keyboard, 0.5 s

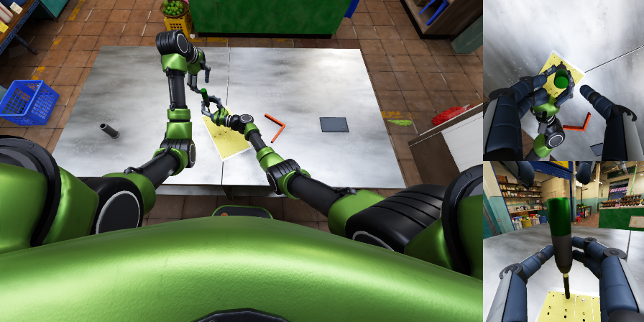R -172 688 586, -61 -1 80, 80 0 61, 23, tips 0 -21 145, 12 19 146, -12 19 146. L -178 589 596, 0 100 2, 54 -1 84, 50, tips 0 34 145, 12 -33 146, -12 -33 146. Base. Camera 1576, 0 93 36, 100 0 0

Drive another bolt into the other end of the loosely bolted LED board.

R> x15 L> f27 w1
